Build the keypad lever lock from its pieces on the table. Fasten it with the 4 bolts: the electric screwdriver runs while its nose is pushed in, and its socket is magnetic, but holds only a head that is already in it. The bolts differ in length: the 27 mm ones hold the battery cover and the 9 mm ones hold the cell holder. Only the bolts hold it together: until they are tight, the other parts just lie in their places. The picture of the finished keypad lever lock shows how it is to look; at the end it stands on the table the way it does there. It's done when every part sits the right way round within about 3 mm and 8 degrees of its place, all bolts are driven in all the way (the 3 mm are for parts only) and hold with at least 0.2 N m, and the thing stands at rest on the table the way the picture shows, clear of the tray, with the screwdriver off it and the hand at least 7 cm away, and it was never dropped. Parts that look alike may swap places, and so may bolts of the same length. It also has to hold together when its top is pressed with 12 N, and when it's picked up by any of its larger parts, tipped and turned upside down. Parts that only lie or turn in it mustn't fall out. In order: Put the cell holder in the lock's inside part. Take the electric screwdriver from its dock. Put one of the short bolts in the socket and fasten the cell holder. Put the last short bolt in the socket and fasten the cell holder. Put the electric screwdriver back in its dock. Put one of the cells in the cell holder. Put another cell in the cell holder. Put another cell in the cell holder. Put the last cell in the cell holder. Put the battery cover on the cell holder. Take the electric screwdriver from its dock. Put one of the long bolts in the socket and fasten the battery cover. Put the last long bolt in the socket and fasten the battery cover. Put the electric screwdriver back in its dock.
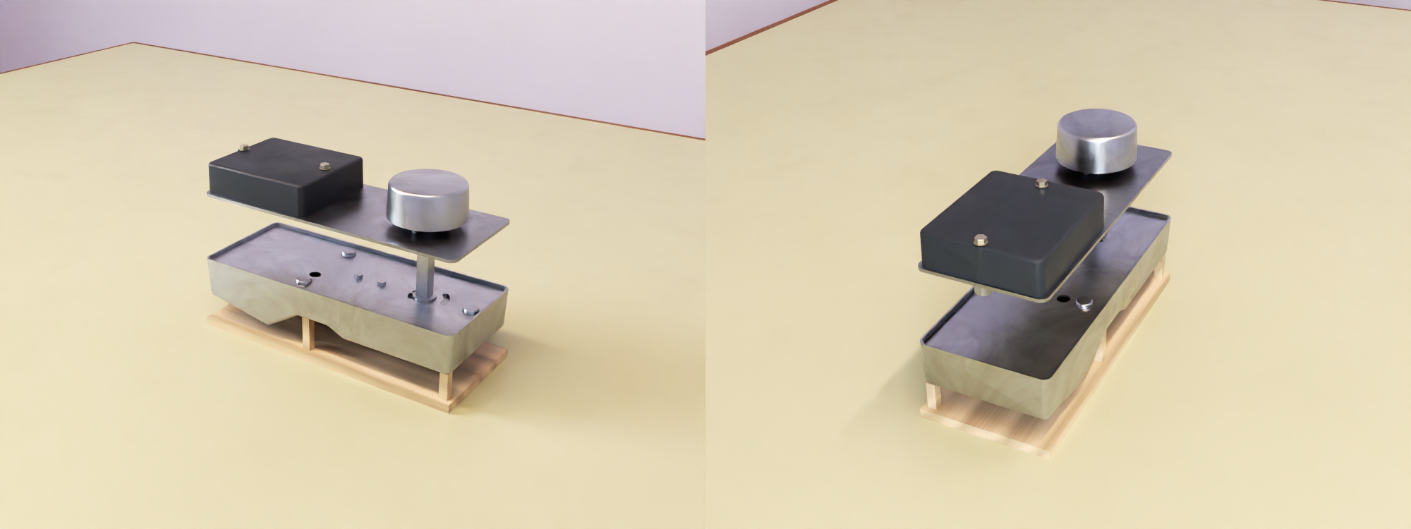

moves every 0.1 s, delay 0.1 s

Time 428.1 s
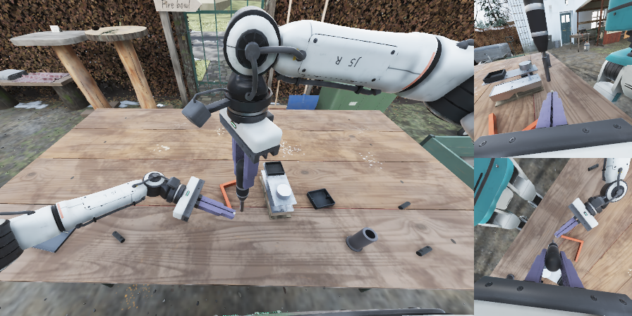C546 R505579309501600499453501588033e581521302 L501628307591536480478501402002e394575269 E497546

L511501497
L508501497
L505500498
L503500499
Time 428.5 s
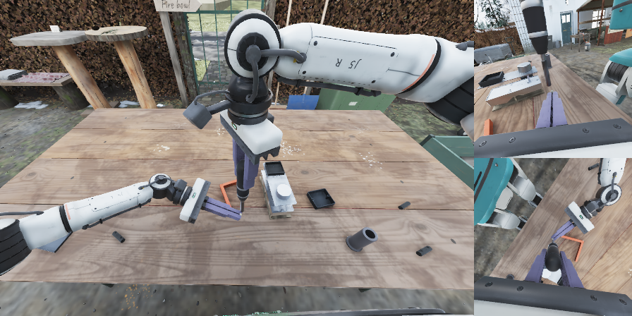C546 R505579309501600499453501588033e581521302 L504628306591536480478501402002e395576269 E497546

hold
hold
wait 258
R500500499
R500501499
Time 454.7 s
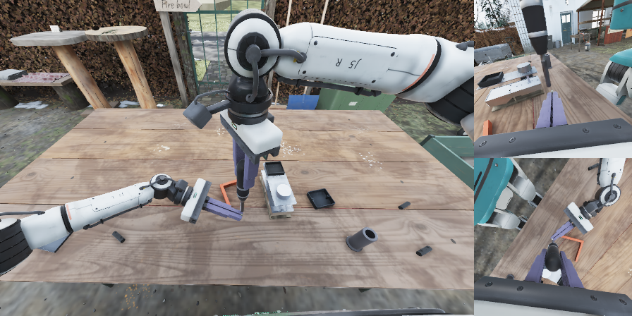C546 R505579309501600499453501588033e581521302 L505628306591536480478501402002e396576269 E497546

R500502498
R500503498
R499504498
R499504498
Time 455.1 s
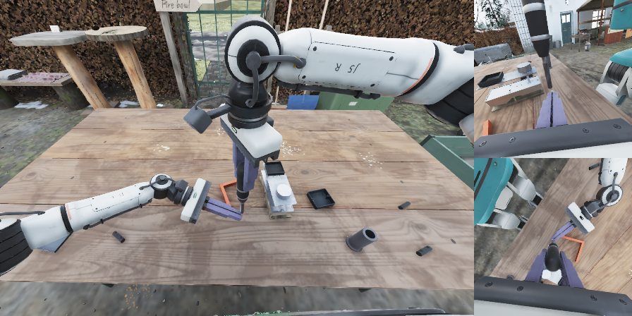C546 R505581308501600499453501588033e581522302 L505628306591536480478501402002e396576269 E497546

R499503498 L500499500
R500502499
R500502499
hold
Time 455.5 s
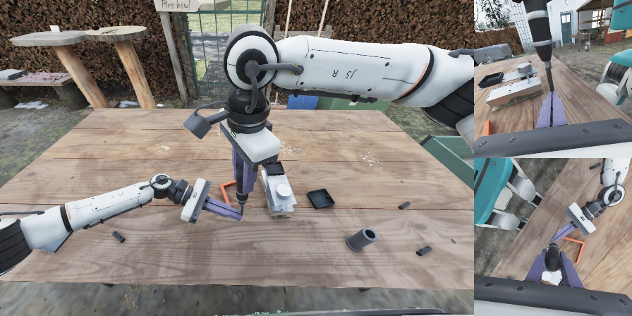C546 R505582308501600499453501588033e581523302 L505628306591536480478501402002e395576269 E497546

hold
R500499500
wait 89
R500500500
hold
R500501500
R500501500500498500500
R501501500500492500500
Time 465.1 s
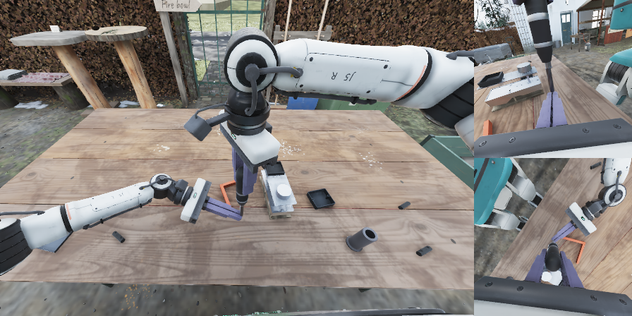C546 R505583308501600499452501587033e581523302 L505628306591536480479501402002e395576269 E497546

R501500500500486500500
R500500500500483500500
R499501500500483500500
R499500500500483500500
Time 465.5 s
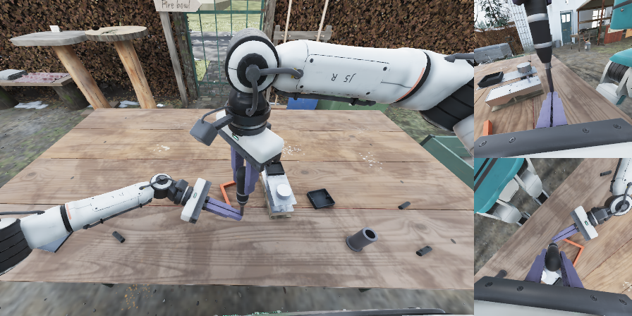C546 R505583308501600499435501576033e581524303 L505628306591536480478501402002e395576269 E497546

R500499500500482500500
R500500499500482500500
R500500499500483500500
R500500500500483500500
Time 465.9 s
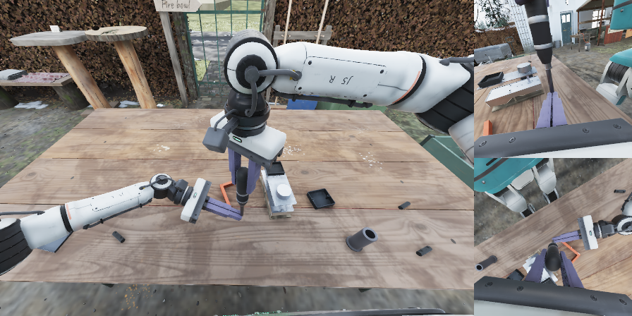C546 R505583307501600500417501555033e581525303 L505628306591536480478501402001e395576269 E497546

R500500500499483500500
R500501500499483500500
R500501500500483500500
R500500499500483500500 L500499500
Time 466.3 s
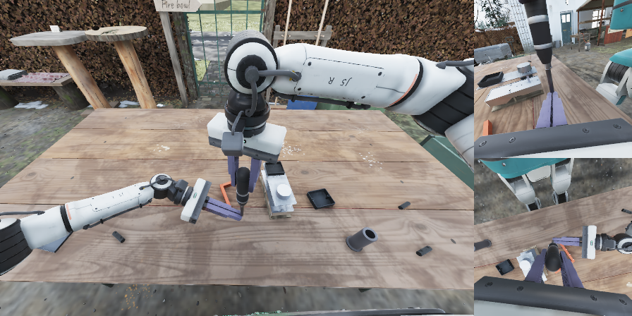C546 R504583307501600500404501528033e580526303 L505628306591536480479501402002e395576269 E497546

R500500499500482500500
R500500500500482500500
R499500500500483500500
R499500500500483500500
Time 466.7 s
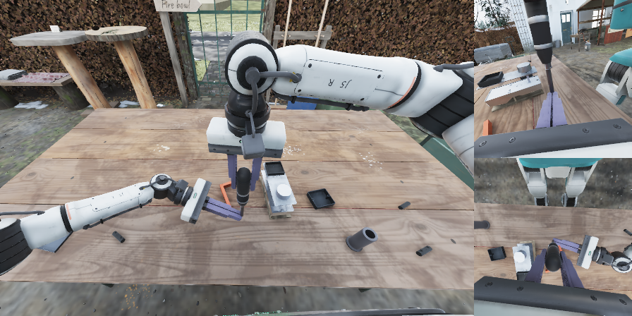C546 R504583307501600500400501501033e580527303 L505628306591536480479501402001e395576269 E497546

R500500500500484500500
R500501500500490500500
hold
R500500500
